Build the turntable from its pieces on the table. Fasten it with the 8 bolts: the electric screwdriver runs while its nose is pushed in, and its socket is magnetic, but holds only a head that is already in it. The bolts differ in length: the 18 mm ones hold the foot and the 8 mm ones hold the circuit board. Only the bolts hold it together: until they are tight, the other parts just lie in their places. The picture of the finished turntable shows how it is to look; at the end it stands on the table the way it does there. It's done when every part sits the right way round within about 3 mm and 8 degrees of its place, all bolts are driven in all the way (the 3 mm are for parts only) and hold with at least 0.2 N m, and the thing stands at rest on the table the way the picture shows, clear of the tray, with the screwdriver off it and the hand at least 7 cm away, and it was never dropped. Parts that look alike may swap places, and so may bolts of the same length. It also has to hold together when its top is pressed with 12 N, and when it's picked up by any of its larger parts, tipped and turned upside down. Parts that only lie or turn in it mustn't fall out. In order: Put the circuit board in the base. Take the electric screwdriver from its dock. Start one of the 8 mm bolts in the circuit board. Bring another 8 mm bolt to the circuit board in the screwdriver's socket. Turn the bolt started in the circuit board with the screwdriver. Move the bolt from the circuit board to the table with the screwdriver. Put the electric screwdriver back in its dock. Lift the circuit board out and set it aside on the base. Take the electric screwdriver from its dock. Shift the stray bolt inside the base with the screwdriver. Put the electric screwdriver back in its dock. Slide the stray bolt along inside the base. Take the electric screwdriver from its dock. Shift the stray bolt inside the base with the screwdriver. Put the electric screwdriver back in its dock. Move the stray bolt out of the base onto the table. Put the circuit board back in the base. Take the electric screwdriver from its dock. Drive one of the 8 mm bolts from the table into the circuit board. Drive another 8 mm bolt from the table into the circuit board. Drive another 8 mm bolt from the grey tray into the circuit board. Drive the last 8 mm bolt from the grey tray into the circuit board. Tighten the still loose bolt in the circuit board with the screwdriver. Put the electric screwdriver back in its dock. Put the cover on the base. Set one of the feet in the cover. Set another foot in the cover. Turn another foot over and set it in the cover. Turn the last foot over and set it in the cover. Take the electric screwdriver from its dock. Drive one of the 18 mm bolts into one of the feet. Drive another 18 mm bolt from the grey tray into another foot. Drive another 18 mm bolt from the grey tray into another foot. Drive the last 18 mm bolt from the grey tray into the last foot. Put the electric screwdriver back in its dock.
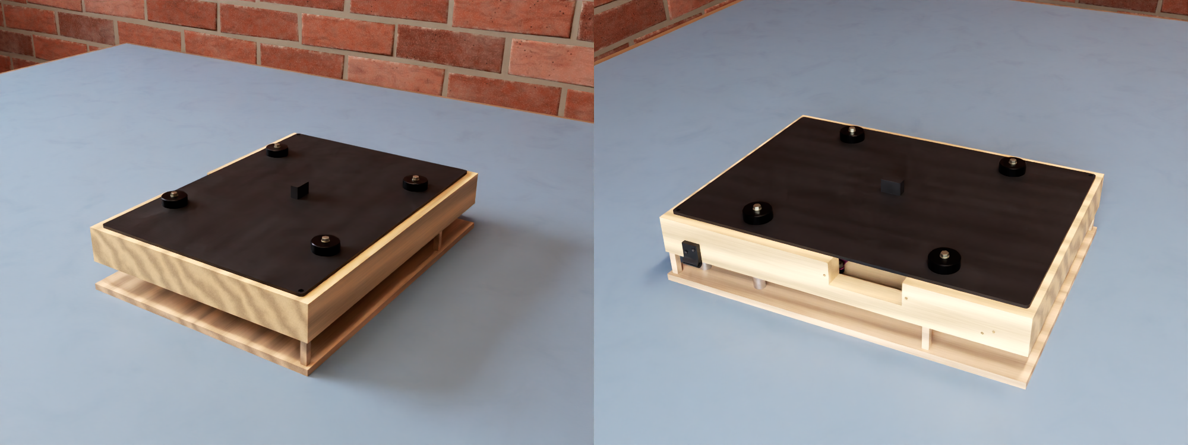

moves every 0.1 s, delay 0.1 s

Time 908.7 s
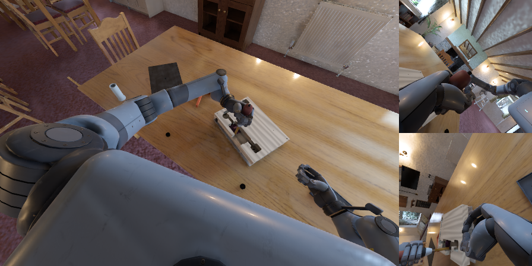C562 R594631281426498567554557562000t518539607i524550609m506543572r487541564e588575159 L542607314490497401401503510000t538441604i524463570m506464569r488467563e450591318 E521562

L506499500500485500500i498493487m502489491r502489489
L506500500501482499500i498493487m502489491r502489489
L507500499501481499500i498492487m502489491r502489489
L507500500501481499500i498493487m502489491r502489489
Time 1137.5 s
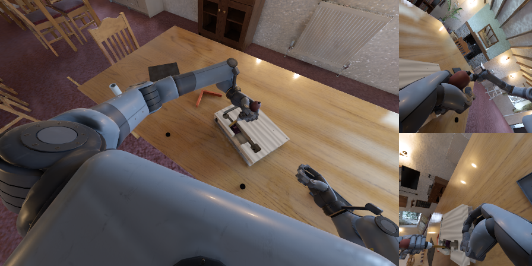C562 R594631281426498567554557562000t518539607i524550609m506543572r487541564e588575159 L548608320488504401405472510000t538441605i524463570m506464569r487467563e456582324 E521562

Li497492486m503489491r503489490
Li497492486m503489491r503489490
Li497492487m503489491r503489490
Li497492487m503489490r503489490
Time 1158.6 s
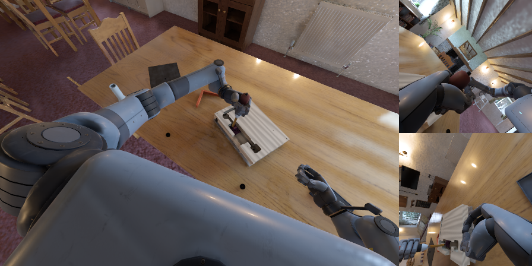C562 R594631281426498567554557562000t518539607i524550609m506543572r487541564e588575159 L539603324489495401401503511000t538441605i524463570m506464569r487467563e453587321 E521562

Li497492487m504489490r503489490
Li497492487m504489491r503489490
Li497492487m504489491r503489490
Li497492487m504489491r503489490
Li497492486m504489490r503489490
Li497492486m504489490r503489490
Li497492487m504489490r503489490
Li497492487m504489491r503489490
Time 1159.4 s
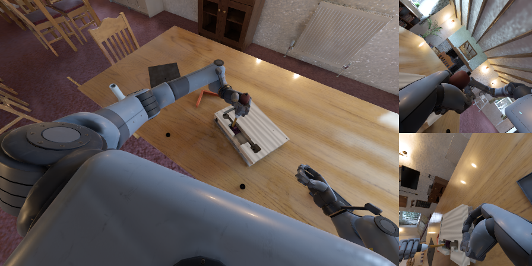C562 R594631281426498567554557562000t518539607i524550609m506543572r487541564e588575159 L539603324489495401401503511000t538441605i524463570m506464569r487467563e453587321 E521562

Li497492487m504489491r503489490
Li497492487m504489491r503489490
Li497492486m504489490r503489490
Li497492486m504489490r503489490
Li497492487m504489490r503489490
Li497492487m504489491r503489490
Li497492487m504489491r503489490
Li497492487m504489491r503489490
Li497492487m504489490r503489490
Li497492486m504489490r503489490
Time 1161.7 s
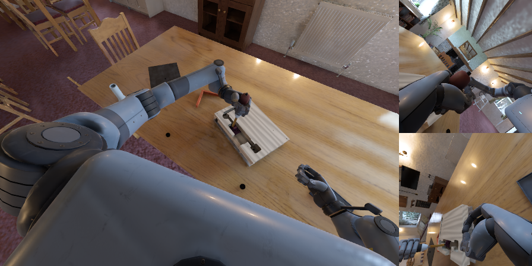C562 R594631281426498567554557562000t518539607i524550609m506543572r487541564e588575159 L539603324489495401401503511000t538441605i524463570m506464569r487467563e453587321 E521562

Li497492487m504489491r503489490
Li497492487m504489491r503489490
Li497492487m504489491r503489490
Li497492487m504489490r503489490
Li497492487m504489490r503489490
Li497492486m504489490r503489490
Li497492487m504489491r503489490
Li497492487m504489491r503489490
Li497492487m504489491r503489490
Li497492486m504489490r503489490
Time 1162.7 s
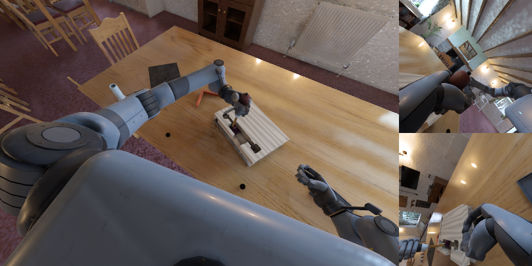C562 R594631281426498567554557562000t518539607i524550609m506543572r487541564e588575159 L539603324489495401401503511000t538441605i524463570m506464569r487467563e453587321 E521562

Li497492486m504489490r503489490
Li497492487m504489490r503489490
Li497492487m504489491r503489490
Li497492487m504489491r503489490
Li497492487m504489491r503489490
Li497492486m504489490r503489490
Li497492486m504489490r503489490
Li497492487m504489490r503489490
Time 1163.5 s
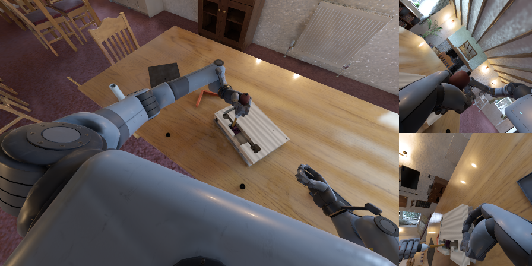C562 R594631281426498567554557562000t518539607i524550609m506543572r487541564e588575159 L539603324489495401401503511000t538441605i524463570m506464569r487467563e453587321 E521562

Li497492487m504489491r503489490
Li497492487m504489491r503489490
Li497492487m504489491r503489490
Li497492487m504489490r503489490
Li497492486m504489490r503489490
Li497492486m504489490r503489490
Li497492487m504489491r503489490
Li497492487m504489491r503489490
Li497492487m504489491r503489490
Li497492487m504489490r503489490
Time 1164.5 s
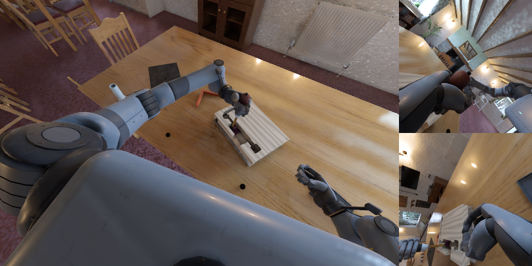C562 R594631281426498567554557562000t518539607i524550609m506543572r487541564e588575159 L539603324489495401401503511000t538441605i524463570m506464569r487467563e453587321 E521562

Li497492486m504489490r503489490
Li497492486m504489490r503489490
Li497492487m504489491r503489490
Li497492487m504489491r503489490
Li497492487m504489491r503489490
Li497492487m504489490r503489490
Li497492487m504489490r503489490
Li497492486m504489490r503489490
Li497492487m504489491r503489490
Li497492487m504489491r503489490
Li497492487m504489491r503489490
Li497492486m504489490r503489490
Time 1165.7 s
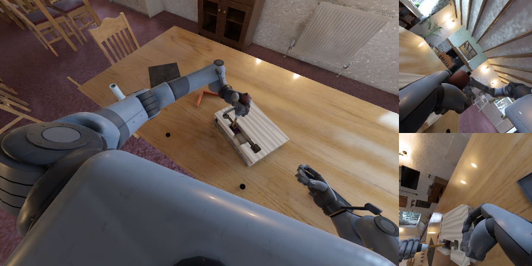C562 R594631281426498567554557562000t518539607i524550609m506543572r487541564e588575159 L539603324489495401401503511000t538441605i524463570m506464569r487467563e453587321 E521562

Li497492486m504489490r503489490
Li497492487m504489490r503489490
Li497492487m504489491r503489490
Li497492487m504489491r503489490
Li497492487m504489491r503489490
Li497492486m504489490r503489490
Li497492486m504489490r503489490
Li497492487m504489490r503489490
Li497492487m504489491r503489490
Li497492487m504489491r503489490
Li497492487m504489491r503489490
Li497492487m504489490r503489490
Li497492486m504489490r503489490
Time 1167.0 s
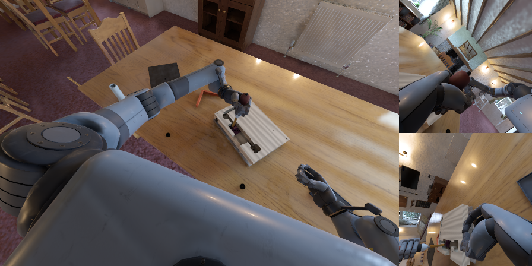C562 R594631281426498567554557562000t518539607i524550609m506543572r487541564e588575159 L539603324489495401401503511000t538441605i524463570m506464569r487467563e453587321 E521562

Li497492486m504489490r503489490
Li497492487m504489491r503489490
Li497492487m504489491r503489490
Li497492487m504489491r503489490
Li497492487m504489490r503489490
Li497492486m504489490r503489490
Li497492486m504489490r503489490
Li497492487m504489491r503489490
Li497492487m504489491r503489490
Li497492487m504489491r503489490
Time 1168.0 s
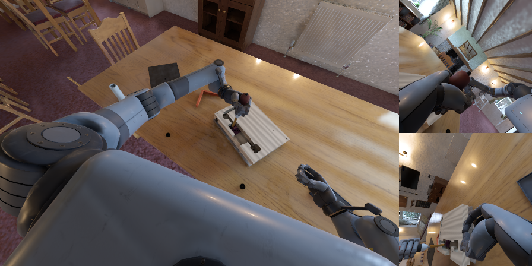C562 R594631281426498567554557562000t518539607i524550609m506543572r487541564e588575159 L539603324489495401401503511000t538441605i524463570m506464569r487467563e453587321 E521562

Li497492487m504489490r503489490
Li497492487m504489490r503489490
Li497492486m504489490r503489490
Li497492487m504489491r503489490
Li497492487m504489491r503489490
Li497492487m504489491r503489490
Li497492486m504489490r503489490
Li497492486m504489490r503489490
Li497492487m504489490r503489490
Li497492487m504489491r503489490
Li497492487m504489491r503489490
Li497492487m504489491r503489490
Li497492486m504489490r503489490
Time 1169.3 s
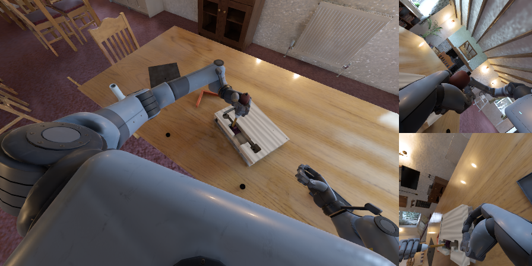C562 R594631281426498567554557562000t518539607i524550609m506543572r487541564e588575159 L539603324489495401401503511000t538441605i524463570m506464569r487467563e453587321 E521562

Li497492486m504489490r503489490
Li497492487m504489490r503489490
Li497492487m504489490r503489490
Li497492487m504489491r503489490
Li497492487m504489491r503489490
Li497492487m504489491r503489490
Li497492486m504489490r503489490
Li497492486m504489490r503489490
Li497492487m504489490r503489490
Li497492487m504489491r503489490
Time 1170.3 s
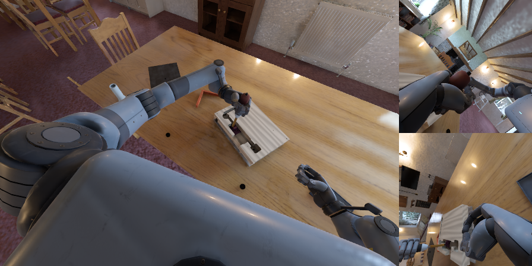C562 R594631281426498567554557562000t518539607i524550609m506543572r487541564e588575159 L539603324489495401401503511000t538441605i524463570m506464569r487467563e453587321 E521562

Li497492487m504489491r503489490
Li497492487m504489490r503489490
Li497492487m504489490r503489490
Li497492487m504489490r503489490
Li497492487m504489491r503489490
Li497492487m504489491r503489490
Li497492486m504489491r503489490
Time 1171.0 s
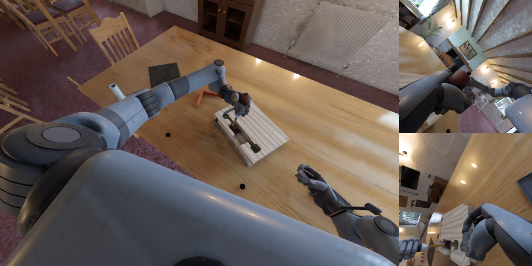C562 R594631281426498567554557562000t518539607i524550609m506543572r487541564e588575159 L539603324489495401401503511000t538441605i524463570m506464569r487467563e453587321 E521562

Li497492486m504489490r503489490
Li497492487m504489490r503489490
Li497492487m504489490r503489490
Li497492487m504489490r503489490
Li497492487m504489491r503489490
Li497492487m504489491r503489490
Li497492487m504489491r503489490
Li497492486m504489490r503489490
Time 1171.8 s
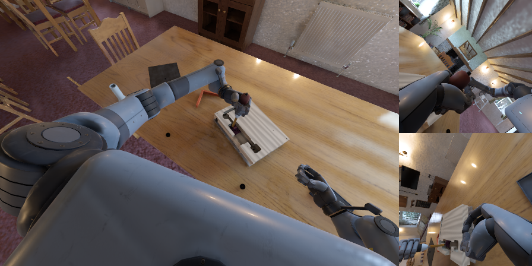C562 R594631281426498567554557562000t518539607i524550609m506543572r487541564e588575159 L539603324489495401401503511000t538441605i524463570m506464569r487467563e453587321 E521562

Li497492486m504489490r503489490
Li497492487m504489490r503489490
Li497492487m504489490r503489490
Li497492487m504489491r503489490
Li497492487m504489491r503489490
Li497492487m504489491r503489490
Li497492486m504489490r503489490
Li497492486m504489490r503489490
Li497492487m504489490r503489490
Li497492487m504489491r503489490
Li497492487m504489491r503489490
Li497492487m504489490r503489490
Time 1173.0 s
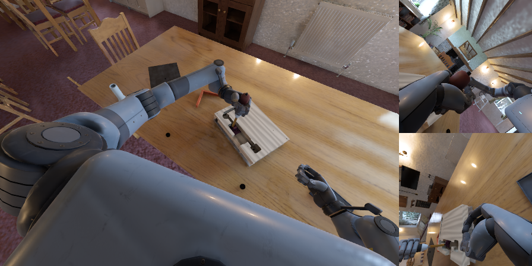C562 R594631281426498567554557562000t518539607i524550609m506543572r487541564e588575159 L539603324489495401401503511000t538441605i524463570m506464569r487467563e453587321 E521562

Li497492486m504489490r503489490
Li497492486m504489490r503489490
Li497492487m504489491r503489490
Li497492487m504489491r503489490
Li497492487m504489491r503489490
Li497492486m504489490r503489490
Li497492486m504489490r503489490
Li497492487m504489490r503489490
Li497492487m504489490r503489490
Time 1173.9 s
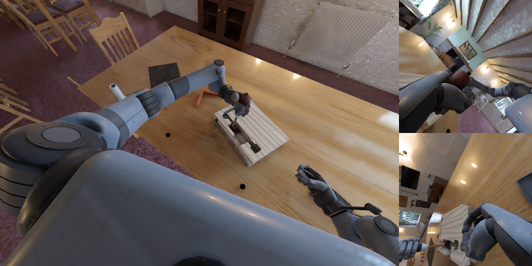C562 R594631281426498567554557562000t518539607i524550609m506543572r487541564e588575159 L539603324489495401401503511000t538441605i524463570m506464569r487467563e453587321 E521562

Li497492487m504489491r503489490
Li497492487m504489491r503489490
Li497492487m504489491r503489490
Li497492486m504489490r503489490
Li497492486m504489490r503489490
Li497492487m504489490r503489490
Li497492487m504489490r503489490
Li497492487m504489491r503489490
Li497492487m504489491r503489490
Li497492487m504489491r503489490
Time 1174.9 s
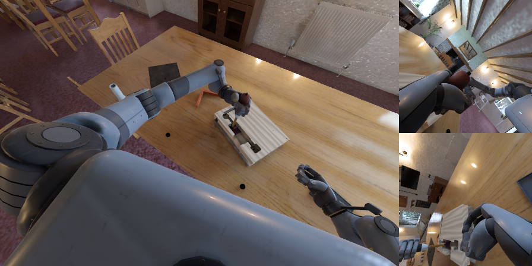C562 R594631281426498567554557562000t518539607i524550609m506543572r487541564e588575159 L539603324489495401401503511000t538441605i524463570m506464569r487467563e453587321 E521562

Li497492486m504489490r503489490
Li497492486m504489490r503489490
Li497492487m504489490r503489490
Li497492487m504489490r503489490
Li497492487m504489491r503489490
Li497492487m504489491r503489490
Li497492487m504489491r503489490
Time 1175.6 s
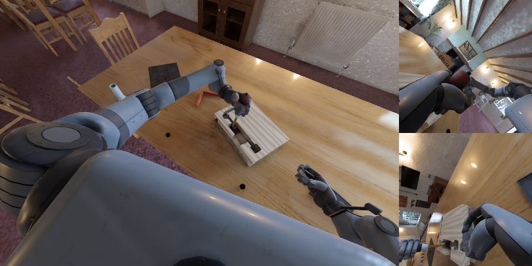C562 R594631281426498567554557562000t518539607i524550609m506543572r487541564e588575159 L539603324489495401401503511000t538441605i524463570m506464569r487467563e453587321 E521562

Li497492486m504489490r503489490
Li497492486m504489490r503489490
Li497492487m504489490r503489490
Li497492487m504489490r503489490
Li497492487m504489491r503489490
Li497492487m504489491r503489490
Li497492487m504489491r503489490
L500500499i497492486m504489490r503489490
L501500499i497492486m504489490r503489490
L502500499i497492487m504489490r503489490
L502500499i497492487m504489490r503489490
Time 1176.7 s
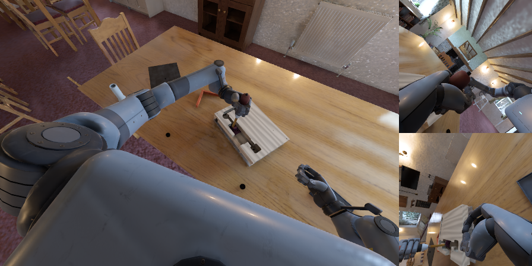C562 R594631281426498567554557562000t518539607i524550609m506543572r487541564e588575159 L540603324489495401401503511000t538441605i524463570m506464569r487467563e454587321 E521562

L501500498i497492487m504489491r503489490
L501500498i497492487m504489491r503489490
L501499498i497492487m504489491r503489490
Li497492487m504489490r503489490
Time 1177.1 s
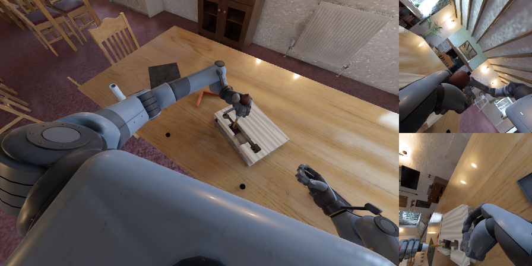C562 R594631281426498567554557562000t518539607i524550609m506543572r487541564e588575159 L540603323489495401401503511000t538441605i524463570m506464569r487467563e454588321 E521562

L501499499i497492486m504489490r503489490
Li497492486m504489490r503489490
Li497492487m504489490r503489490
L500499499501500499500i497492487m504489490r503489490
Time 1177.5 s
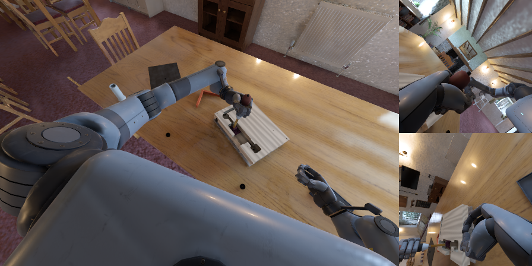C562 R594631281426498567554557562000t518539607i524550609m506543572r487541564e588575159 L541603323489495401401503511000t538441605i524463570m506464569r487467563e454588321 E521562

Li497492487m504489491r503489490
L501499499i497492487m504489491r503489490
Li497492487m504489491r503489490
L500499499i497492486m504489490r503489490
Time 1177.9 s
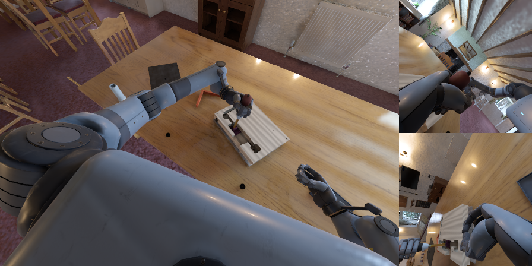C562 R594631281426498567554557562000t518539607i524550609m506543572r487541564e588575159 L541603323489495401401504511000t538441605i524463570m506464569r487467563e454588321 E521562

Li497492486m504489490r503489490
Li497492487m504489490r503489490
Li497492487m504489490r503489490
Li497492487m504489491r503489490
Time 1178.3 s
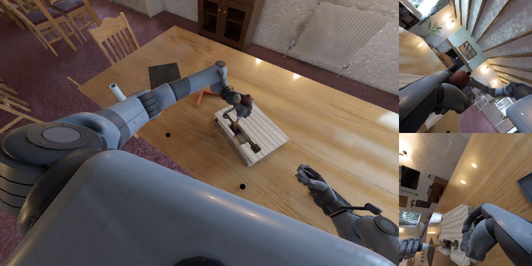C562 R594631281426498567554557562000t518539607i524550609m506543572r487541564e588575159 L541603322489495401401504511000t538441605i524463570m506464569r487467563e454588321 E521562

Li497492487m504489491r503489490
Li497492487m504489491r503489490
Li497492486m504489490r503489490
Li497492486m504489490r503489490
Li497492487m504489490r503489490
Li497492487m504489490r503489490
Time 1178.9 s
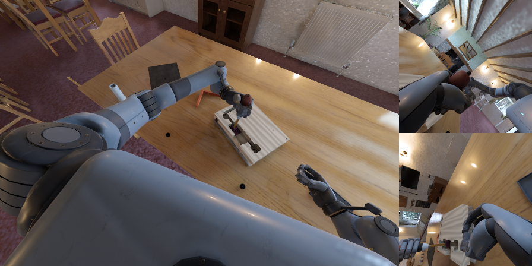C562 R594631281426498567554557562000t518539607i524550609m506543572r487541564e588575159 L541603322489495401401504511000t538441605i524463570m506464569r487467563e454588321 E521562

Li497492487m504489491r503489490
Li497492487m504489491r503489490
Li497492487m504489491r503489490
Li497492487m504489490r503489490
Li497492486m504489490r503489490
Li497492486m504489490r503489490
Li497492487m504489490r503489490
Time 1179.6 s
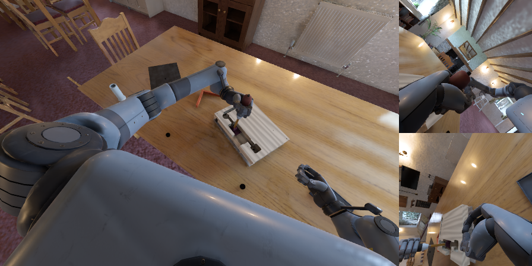C562 R594631281426498567554557562000t518539607i524550609m506543572r487541564e588575159 L541603322489495401401504511000t538441605i524463570m506464569r487467563e454588321 E521562

Li497492487m504489490r503489490
Li497492487m504489491r503489490
Li497492487m504489491r503489490
Li497492487m504489491r503489490
Li497492486m504489490r503489490
Li497492486m504489490r503489490
Li497492487m504489490r503489490
Li497492487m504489490r503489490
Li497492487m504489491r503489490
Li497492487m504489491r503489490
Li497492487m504489491r503489490
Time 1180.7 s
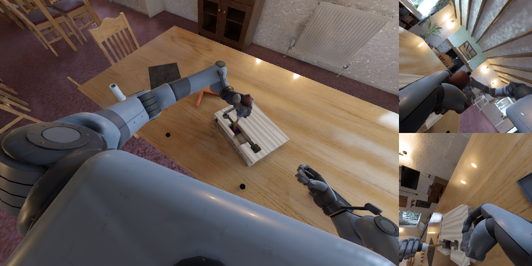C562 R594631281426498567554557562000t518539607i524550609m506543572r487541564e588575159 L541603322489495401401504511000t538441605i524463570m506464569r487467563e454588321 E521562

Li497492487m504489490r503489490
Li497492486m504489490r503489490
Li497492486m504489490r503489490
Li497492487m504489490r503489490
Li497492487m504489490r503489490
Li497492487m504489491r503489490
Li497492487m504489491r503489490
Li497492487m504489491r503489490
Li497492486m504489490r503489490
Li497492486m504489490r503489490
Li497492487m504489490r503489490
Li497492487m504489490r503489490
Li497492487m504489491r503489490
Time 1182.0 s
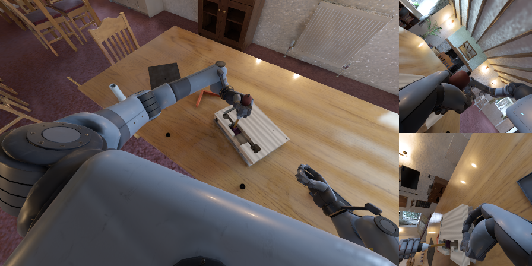C562 R594631281426498567554557562000t518539607i524550609m506543572r487541564e588575159 L541603322489495401401504511000t538441605i524463570m506464569r487467563e454588321 E521562

Li497492487m504489491r503489490
Li497492487m504489491r503489490
Li497492486m504489490r503489490
Li497492486m504489490r503489490
Li497492487m504489490r503489490
Li497492487m504489490r503489490
Li497492487m504489490r503489490
Li497492487m504489491r503489490
Li497492487m504489491r503489490
Li497492487m504489491r503489490
Li497492486m504489490r503489490
Li497492486m504489490r503489490
Li497492487m504489490r503489490
Li497492487m504489490r503489490
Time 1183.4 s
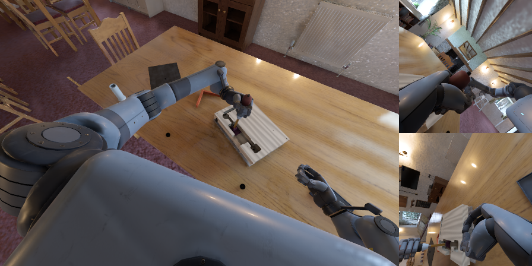C562 R594631281426498567554557562000t518539607i524550609m506543572r487541564e588575159 L541603322489495401401504511000t538441605i524463570m506464569r487467563e454588321 E521562

Li497492487m504489490r503489490
Li497492487m504489491r503489490
Li497492487m504489491r503489490
Li497492487m504489491r503489490
Li497492486m504489490r503489490
Li497492486m504489490r503489490
Li497492487m504489490r503489490
Li497492487m504489490r503489490
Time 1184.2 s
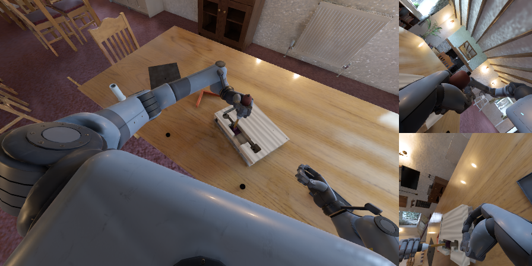C562 R594631281426498567554557562000t518539607i524550609m506543572r487541564e588575159 L541603322489495401401504511000t538441605i524463570m506464569r487467563e454588321 E521562

Li497492487m504489490r503489490
Li497492487m504489491r503489490
Li497492487m504489491r503489490
Li497492487m504489491r503489490
Li497492486m504489490r503489490
Li497492486m504489490r503489490
Li497492487m504489490r503489490
Li497492487m504489490r503489490
Li497492487m504489490r503489490
Li497492487m504489491r503489490
Li497492487m504489491r503489490
Li497492487m504489491r503489490
Li497492486m504489490r503489490
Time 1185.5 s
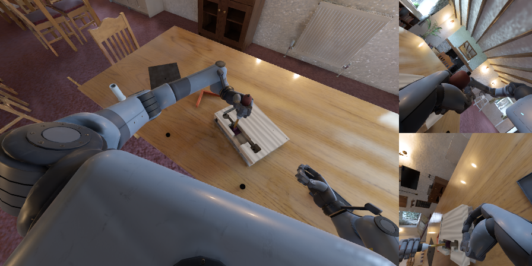C562 R594631281426498567554557562000t518539607i524550609m506543572r487541564e588575159 L541603322489495401401504511000t538441605i524463570m506464569r487467563e454588321 E521562

Li497492486m504489490r503489490
Li497492487m504489490r503489490
Li497492487m504489490r503489490
Li497492487m504489490r503489490
Li497492487m504489491r503489490
Li497492487m504489491r503489490
Li497492487m504489491r503489490
Li497492486m504489490r503489490
Li497492486m504489490r503489490
Li497492487m504489490r503489490
Li497492487m504489490r503489490
Li497492487m504489490r503489490
Li497492487m504489491r503489490
Li497492487m504489491r503489490
Li497492487m504489491r503489490
Li497492486m504489490r503489490
Li497492486m504489490r503489490
Li497492487m504489490r503489490
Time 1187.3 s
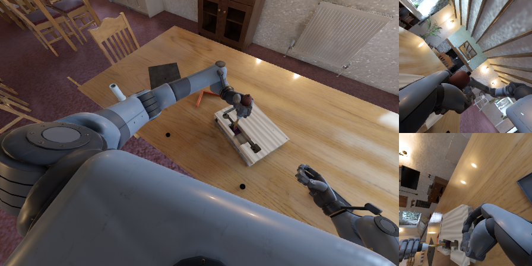C562 R594631281426498567554557562000t518539607i524550609m506543572r487541564e588575159 L541603322489495401401504511000t538441605i524463570m506464569r487467563e454588321 E521562

Li497492487m504489490r503489490
Li497492487m504489490r503489490
Li497492487m504489491r503489490
Li497492487m504489491r503489490
Li497492487m504489491r503489490
Li497492486m504489490r503489490
Li497492486m504489490r503489490
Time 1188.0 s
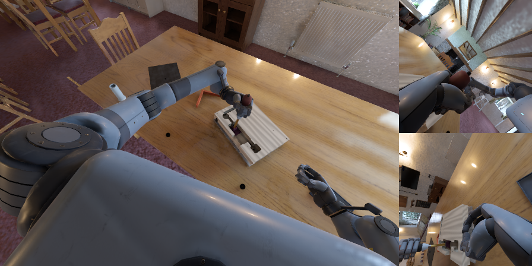C562 R594631281426498567554557562000t518539607i524550609m506543572r487541564e588575159 L541603322489495401401504511000t538441605i524463570m506464569r487467563e454588321 E521562

Li497492487m504489490r503489490
Li497492487m504489490r503489490
Li497492487m504489490r503489490
Li497492487m504489491r503489490
Li497492487m504489491r503489490
Li497492487m504489491r503489490
Li497492486m504489490r503489490
Li497492486m504489490r503489490
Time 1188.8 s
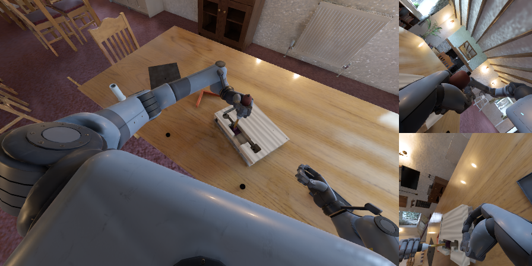C562 R594631281426498567554557562000t518539607i524550609m506543572r487541564e588575159 L541603322489495401401504511000t538441605i524463570m506464569r487467563e454588321 E521562

Li497492487m504489490r503489490
Li497492487m504489490r503489490
Li497492487m504489490r503489490
Li497492487m504489490r503489490
Li497492487m504489491r503489490
Li497492487m504489491r503489490
Li497492487m504489491r503489490
Li497492486m504489490r503489490
Li497492486m504489490r503489490
Li497492487m504489490r503489490
Li497492487m504489490r503489490
Li497492487m504489490r503489490
Li497492487m504489491r503489490
Li497492487m504489491r503489490
Li497492487m504489491r503489490
Li497492486m504489490r503489490
Li497492486m504489490r503489490
Li497492487m504489490r503489490
Li497492487m504489490r503489490
